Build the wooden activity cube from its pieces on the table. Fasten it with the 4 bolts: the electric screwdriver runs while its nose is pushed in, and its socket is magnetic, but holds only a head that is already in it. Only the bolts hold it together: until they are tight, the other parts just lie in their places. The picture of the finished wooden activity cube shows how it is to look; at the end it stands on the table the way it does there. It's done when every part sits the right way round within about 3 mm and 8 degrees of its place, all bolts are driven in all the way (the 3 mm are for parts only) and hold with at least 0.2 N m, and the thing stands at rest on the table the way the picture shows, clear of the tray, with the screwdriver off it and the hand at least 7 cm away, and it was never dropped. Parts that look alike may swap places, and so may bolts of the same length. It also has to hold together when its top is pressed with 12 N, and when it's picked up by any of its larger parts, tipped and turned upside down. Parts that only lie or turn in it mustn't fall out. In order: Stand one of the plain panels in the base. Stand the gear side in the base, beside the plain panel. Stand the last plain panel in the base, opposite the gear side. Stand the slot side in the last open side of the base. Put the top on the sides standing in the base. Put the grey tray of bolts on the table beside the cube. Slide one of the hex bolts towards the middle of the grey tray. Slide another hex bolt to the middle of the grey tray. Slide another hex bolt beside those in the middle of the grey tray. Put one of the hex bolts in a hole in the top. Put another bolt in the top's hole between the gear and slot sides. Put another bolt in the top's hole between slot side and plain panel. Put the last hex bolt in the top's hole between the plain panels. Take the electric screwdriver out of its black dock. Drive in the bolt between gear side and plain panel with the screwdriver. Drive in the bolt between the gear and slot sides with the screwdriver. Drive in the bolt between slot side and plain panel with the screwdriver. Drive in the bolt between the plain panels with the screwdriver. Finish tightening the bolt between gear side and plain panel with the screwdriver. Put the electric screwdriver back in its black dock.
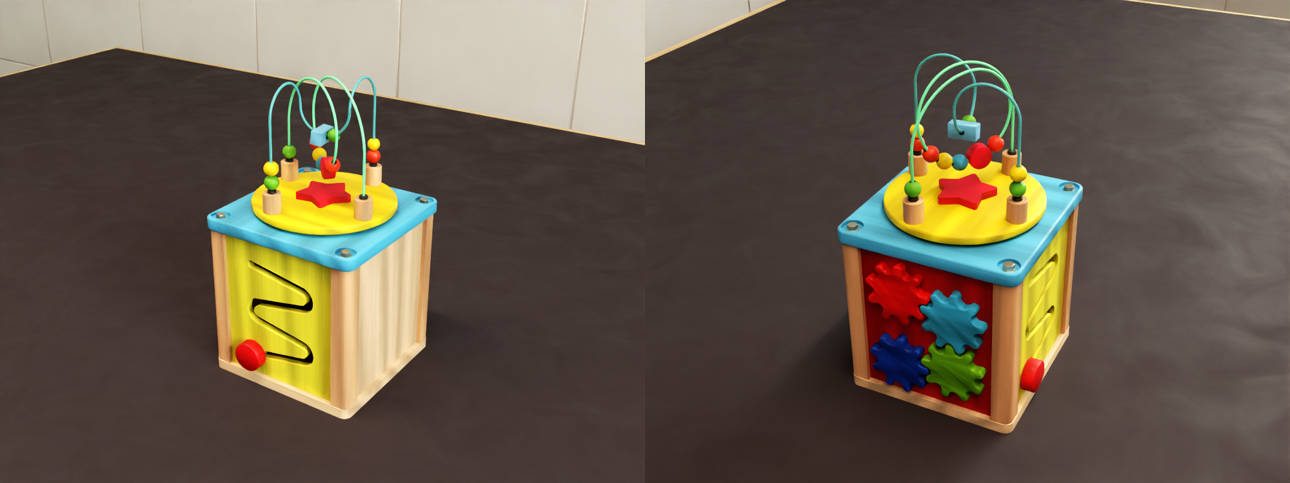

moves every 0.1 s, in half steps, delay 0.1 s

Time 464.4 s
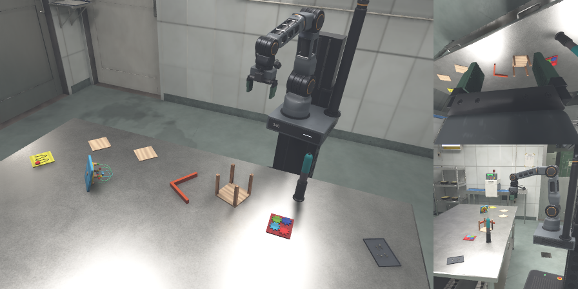C533 R552634561499600500584500446094e607569624

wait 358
B500500502
R503500497 B501500506
R507500493500498500500 B501500512
R512500489500496500500 B501500518
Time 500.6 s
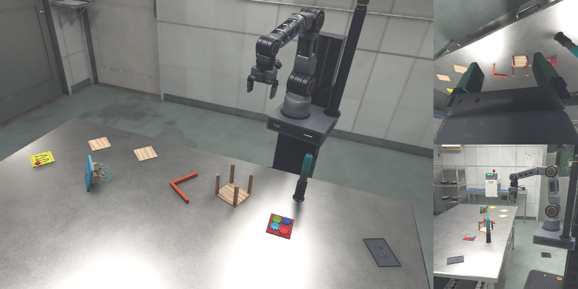C533 R554634559499600500585500448094e607569623

R514500489500494500500 B502500524
R517500489500494500500 B503500529
R516500488500494500500 B503500534
R516500490500496500500 B503500538
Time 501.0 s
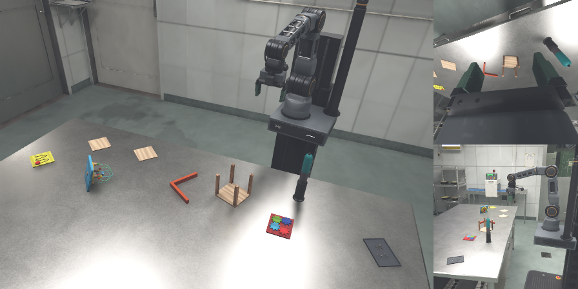C533 R564634551499600500591501459094e609569621

R514500492500496500500 B503500543
R514500492500496500500 B504500548
R516500493500496500500 B505500553
R516500493500496500500 B505500557
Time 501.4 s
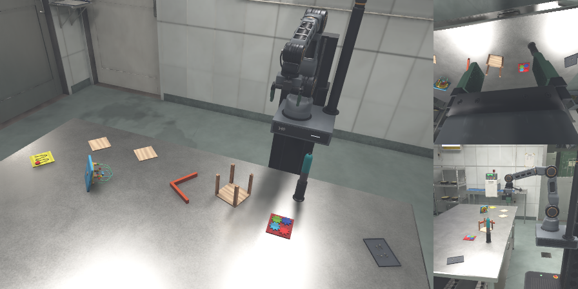C533 R580634541499600500597501475094e612569618

R514500495500496500500 B505500561
R513498496500496500500 B505500565
R513500496500496500500 B506500568
R513500496500496500500 B506500572
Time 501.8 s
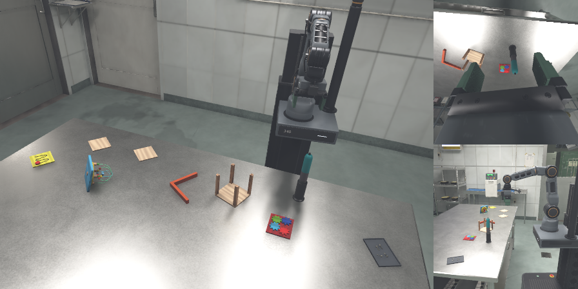C533 R601634533499600500600501496094e616569615

R513500499500496500500 B506501576
R513500499500496500500 B507501579
R511500500 B507501581
R510500499500498500500 B507501583
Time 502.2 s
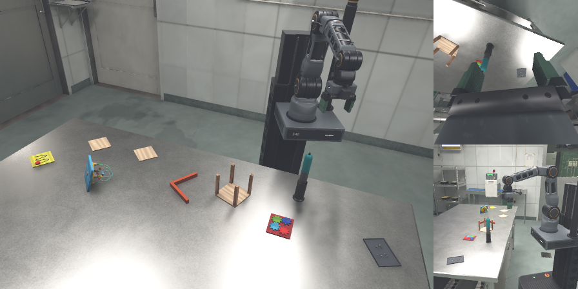C533 R628634528499600499598501521094e621569612

R507500502499498499500 B507501585
R507500502499498499500 B507501586
R506500500501498499500 B508501588
R506498503 B508501589
